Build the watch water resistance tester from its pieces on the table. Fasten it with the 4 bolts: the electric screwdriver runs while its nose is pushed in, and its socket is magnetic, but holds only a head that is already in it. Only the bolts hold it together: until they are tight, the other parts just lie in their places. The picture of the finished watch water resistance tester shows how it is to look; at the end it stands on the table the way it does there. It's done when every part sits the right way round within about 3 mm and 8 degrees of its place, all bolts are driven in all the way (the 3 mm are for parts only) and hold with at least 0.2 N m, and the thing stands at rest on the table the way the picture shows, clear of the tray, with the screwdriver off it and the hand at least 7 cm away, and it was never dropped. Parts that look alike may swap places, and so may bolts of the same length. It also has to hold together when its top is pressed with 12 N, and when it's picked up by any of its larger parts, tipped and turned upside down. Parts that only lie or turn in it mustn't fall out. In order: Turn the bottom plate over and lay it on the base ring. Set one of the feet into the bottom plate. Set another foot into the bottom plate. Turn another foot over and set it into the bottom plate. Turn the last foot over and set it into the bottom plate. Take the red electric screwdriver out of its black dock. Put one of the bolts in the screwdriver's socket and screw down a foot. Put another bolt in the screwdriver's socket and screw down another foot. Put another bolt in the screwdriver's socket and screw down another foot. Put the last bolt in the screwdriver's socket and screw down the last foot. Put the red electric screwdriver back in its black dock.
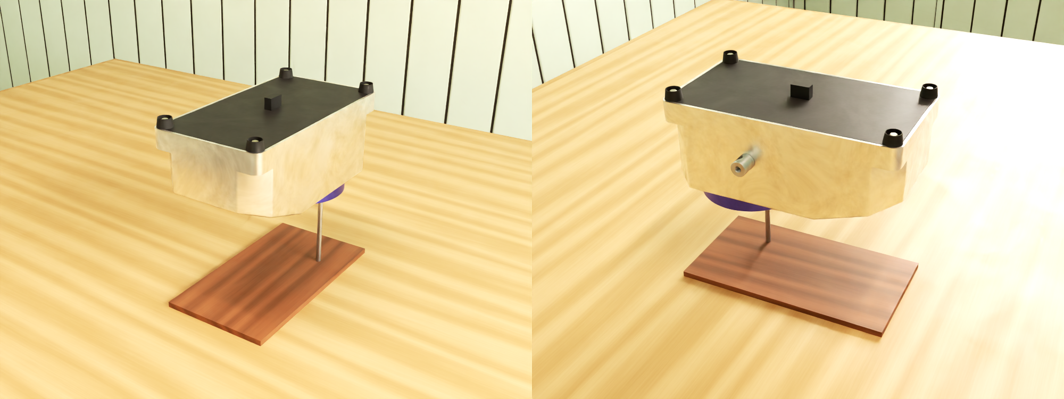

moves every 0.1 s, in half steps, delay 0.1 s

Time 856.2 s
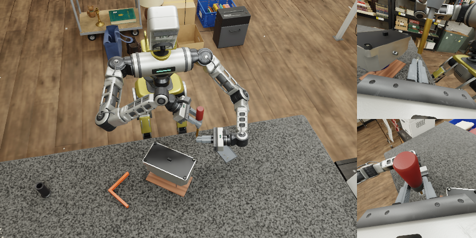C552 R532742438578561489486500401032e427745440 L530779438401516507507500600002e592776506

R498514501
R497514500
R499512498
R500508500
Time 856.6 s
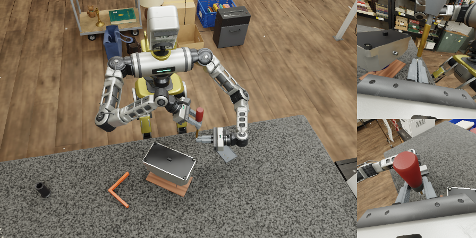C552 R532744438578561489486500401032e426747441 L530779438401516507507500600002e592776506

R500504500500504500500 L500500500500496500500
R500502500500518500500 L500498500500482500500
R499502498500532500500 L500498500500468500500
R500500500500538500500 L501496502498462501500
